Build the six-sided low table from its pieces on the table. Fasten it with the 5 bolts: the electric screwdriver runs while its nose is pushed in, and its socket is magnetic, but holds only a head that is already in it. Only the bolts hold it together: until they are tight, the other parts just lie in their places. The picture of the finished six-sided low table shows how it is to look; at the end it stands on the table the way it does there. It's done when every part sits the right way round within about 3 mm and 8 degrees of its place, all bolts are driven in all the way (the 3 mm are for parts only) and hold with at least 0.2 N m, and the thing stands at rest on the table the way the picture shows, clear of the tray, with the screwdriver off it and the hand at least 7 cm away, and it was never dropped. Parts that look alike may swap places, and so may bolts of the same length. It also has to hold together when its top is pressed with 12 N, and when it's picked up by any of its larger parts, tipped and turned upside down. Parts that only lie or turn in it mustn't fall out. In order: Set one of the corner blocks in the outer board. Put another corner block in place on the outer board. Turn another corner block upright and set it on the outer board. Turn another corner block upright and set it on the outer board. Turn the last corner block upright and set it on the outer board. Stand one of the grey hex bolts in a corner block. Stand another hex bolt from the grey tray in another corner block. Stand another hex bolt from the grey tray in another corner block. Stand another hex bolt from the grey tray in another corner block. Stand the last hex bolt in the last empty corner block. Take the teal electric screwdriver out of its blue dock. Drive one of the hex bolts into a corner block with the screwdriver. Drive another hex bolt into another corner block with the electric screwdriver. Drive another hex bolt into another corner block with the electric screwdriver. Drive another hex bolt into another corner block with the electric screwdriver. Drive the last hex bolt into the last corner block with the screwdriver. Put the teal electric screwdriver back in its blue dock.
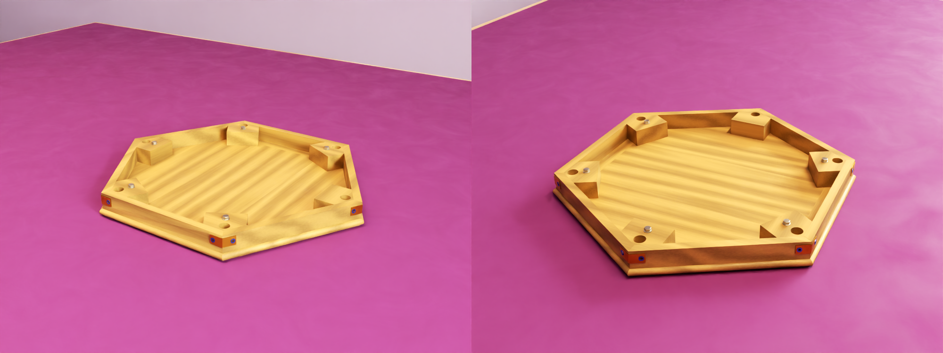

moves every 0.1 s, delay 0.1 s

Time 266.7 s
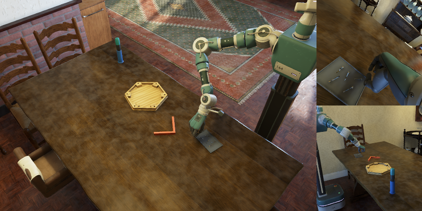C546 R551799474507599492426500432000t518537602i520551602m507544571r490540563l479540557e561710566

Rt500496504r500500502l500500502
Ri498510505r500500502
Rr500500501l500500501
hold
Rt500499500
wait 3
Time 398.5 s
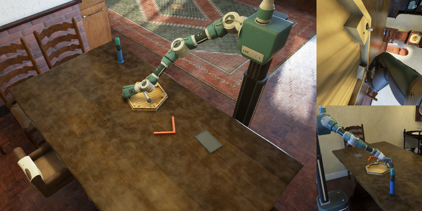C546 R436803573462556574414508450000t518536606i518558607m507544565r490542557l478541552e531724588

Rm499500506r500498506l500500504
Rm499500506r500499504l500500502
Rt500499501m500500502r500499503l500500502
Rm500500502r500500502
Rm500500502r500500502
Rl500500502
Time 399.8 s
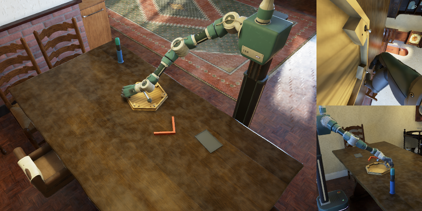C546 R437800571462556574414508450005t518532607i518562608m506543574r490540566l479539559e530722591

R506475495
R504477497
R503483497
R502491498
hold
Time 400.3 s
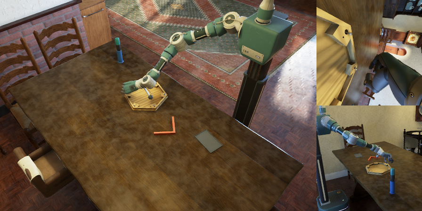C546 R438791569462556574414507450005t518532607i518562608m506543574r490540566l479539559e529718596

hold
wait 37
Rt500498502i500502503m500500502
Rt500490511i499512513m499502516
Rt499475517i500528517m498519539
Rt498464514i504537512m499543547
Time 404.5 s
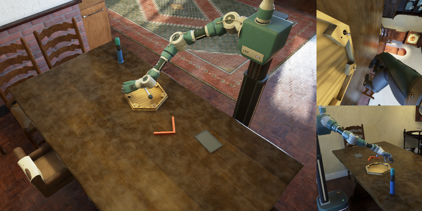C546 R438790569462556574414508450023t518522617i517575621m505545592r490540566l479539559e529718597

Rt499468506i505527504m499554534
Rt498480500i506515499m502546514
R502498500t499490499i503506499m502526502
Ri502503499
hold
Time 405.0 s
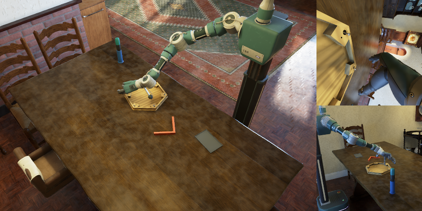C546 R438790569462556574414508450096t516488623i523605624m506605626r490540566l479539559e529718597

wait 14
R501498501t499508501i500493501m500497499
R503492502497496498500t499513501i500488501m500491499
R505485504494493497500t499515501i500486501m500489500e498483526
R506479507492490495500t500513500i500488500m500487500
R507477508491488494500t500506500i500495500m500487500
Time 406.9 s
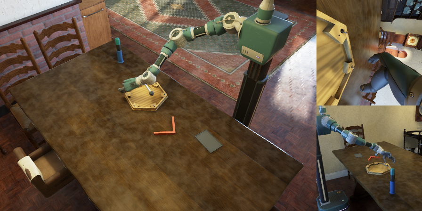C546 R439785570458563566419507442074t515503624i524591626m506595625r490540566l479539559e528712606

R507475508490487492500t500505500i500496500m500495500
R508474508490486491500i500497500m500495500
R507472507490485491500t500507500m500499500
R507473507490485490500t501513500i500495500m500496500r500501498l500501498
R507473507490486489500t501518498i500492500m500493499r500500497l500500497
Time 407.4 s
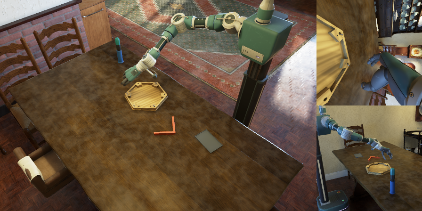C546 R443773573456579542438507422058t515513624i524585625m506586625r490540566l479539559e532697624

R506473508491486489500t500496500i500501500m500499500r500500501l500500501
R506473508492486490500i500503500r500500502l500500502
R505474508492487490500t499487501l500500502
R505474507493487489500
R505473506494486488500t500498500
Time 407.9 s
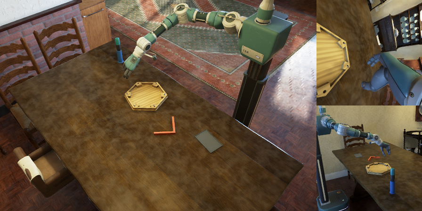C546 R445760576465591521460505409061t515509625i524585625m506585625r490540566l479539559e536687632

R506472506494485488500
R506473506494485487500
R506474506495486487500
R506475505496486487500
R507476505497486487500
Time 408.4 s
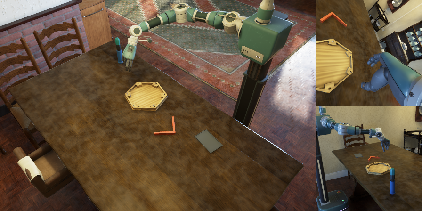C546 R448747579483598504486502401062t515509624i524585625m506585625r490540566l479539559e533687628

R506477505498487488500
R506480504499489489500
R505485503500491491500
R504491502501495495500
R503496501501498498500
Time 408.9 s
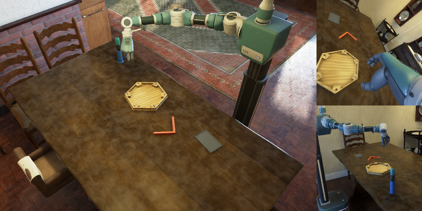C546 R450738581499600500504500400062t515508624i524585625m506585625r490540566l479539559e527688617

hold
hold
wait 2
B500499500
B499496500
B497491500
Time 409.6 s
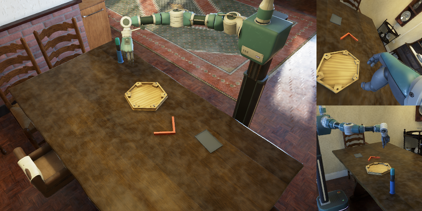C546 R450738581500600501505501400062t515508624i524585625m506585625r490540566l479539559e526688617

B496485500
B495480500
B495476500
B494473500
B493469500
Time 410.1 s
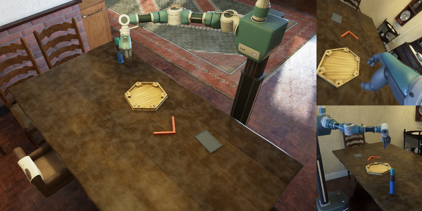C546 R446738590500600501505501400062t515508624i524585625m506585625r490540566l479539559e521688627

B491466500
B490463500
B490460500
B490457500
B490455500
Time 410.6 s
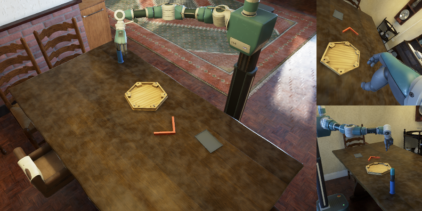C546 R436738608500600501505501400062t515508624i524585625m506585625r490540566l479539559e511688645

B489454500
B489453500
B488453500
B488453500
B488453500
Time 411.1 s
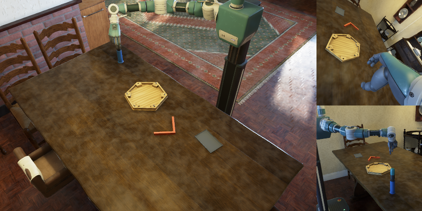C546 R424738630500600501505501400062t515508624i524585625m506585625r490540566l479539559e499688668

B489454500
B490456500
B490458500
B490460500
B491463500
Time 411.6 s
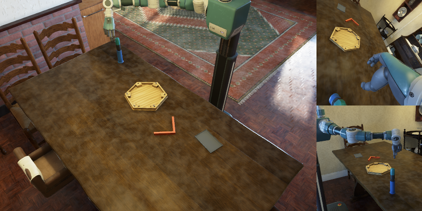C546 R412738651500600501505501400062t515508624i524585625m506585625r490540566l479539559e488688688

B492466500
B493470500
R503499499 B493474500
B494478500
B496482500
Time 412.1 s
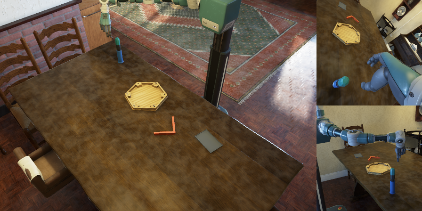C546 R404738666500600501505501400062t515508624i524585625m506585625r490540566l479539559e480688703

B497486500
B498491500
hold
hold
hold
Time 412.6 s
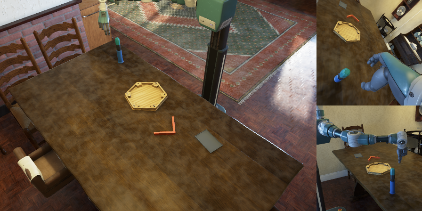C546 R402738671500600501505501400062t515508624i524585625m506585625r490540566l479539559e478688706

hold
hold
hold
hold
hold
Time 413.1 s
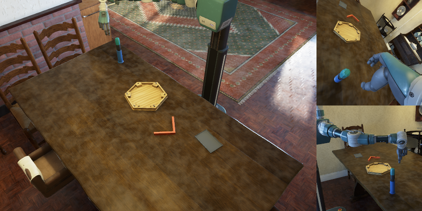C546 R402738670500600501505501400062t515508624i524585625m506585625r490540566l479539559e478688706

hold
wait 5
R504499500
R512499503
R523500506
R530500509
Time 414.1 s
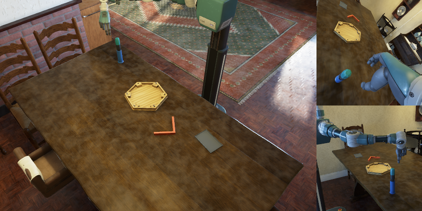C546 R406738671500600501505501400062t515508624i524585625m506585625r490540566l479539559e481687713

R529500509
R519500505499500499500
R509500501
hold
hold
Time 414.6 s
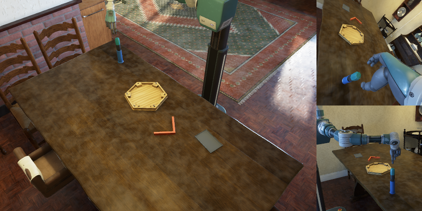C546 R414739674500600500505500400062t515508624i524585625m506585625r490540566l479539559e487685721

R502499500
hold
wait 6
R502500500
R503507500500496501500
R504516501500491501500
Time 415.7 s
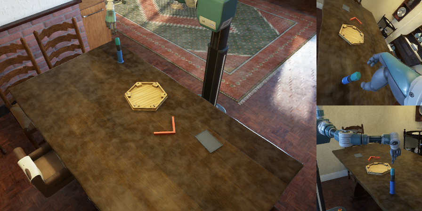C546 R414740674500600500507500400062t515508624i524585625m506585625r490540566l479539559e487685721

R504524501500488500500
R505528501500486500500
R505527500500487500500
R505524501501490500500
R504525501501494500500
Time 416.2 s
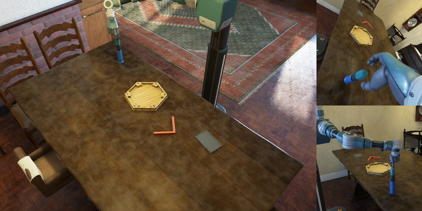C546 R415753674500600500528500404062t515508624i524585625m506585625r490540566l479539559e483691714

R503528501
R502527499
R502525499
R502521499
R502517500
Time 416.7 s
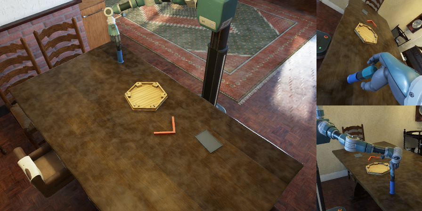C546 R416766674500600501530500405062t515508624i524585625m506585625r490540566l479539559e482696711

R502514500
R502511501
R502506500
hold
hold
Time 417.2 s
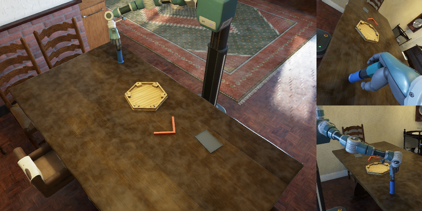C546 R415773675500600501530500405062t515508624i524585625m506585625r490540566l479539559e481700708

Rt500503500i500497500m500497500
Rt500505500i500495500m500495500
hold
Rt500504500i500495500m500495500
Rt500504500i500495500m500495500
Rt500504500i500495500m500495500
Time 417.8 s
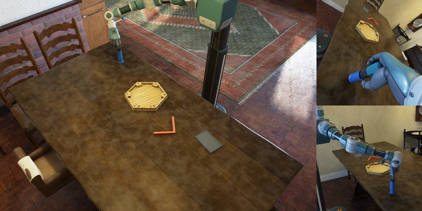C546 R415773675500600501530501405049t515514625i524578625m506578625r490540566l479539559e481700708

Rt500504500i500495500m500495500
Rt500504500i500495500m500495500
Rt500504500i500495500m500495500
Rt500504500i500495500m500495500
Rt500505500i500495500m500495500
